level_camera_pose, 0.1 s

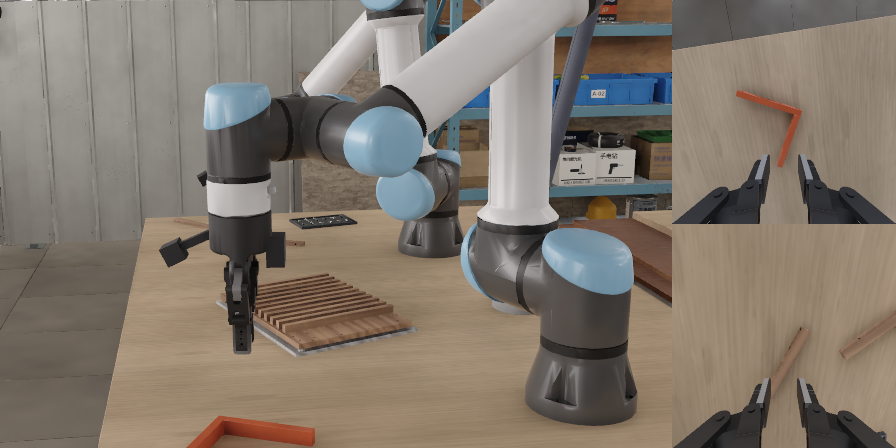R -216 476 2118, 4 99 9, -21 -8 97, 28. L -115 388 1095, 0 100 1, 0 -1 100, 31. Camera 539, 0 23 97, 100 0 0
R446619779504599509479492597028 L471597524500600501500499600031

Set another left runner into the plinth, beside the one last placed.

R444620781502600505505495600028
